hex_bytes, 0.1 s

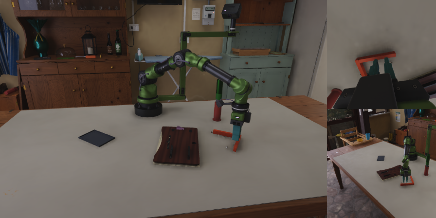R 315 457 849, 0 100 -1, -46 0 -89, 19. Camera 507, 0 36 93, 100 0 0

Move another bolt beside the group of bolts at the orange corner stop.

8097F880E800800800D56
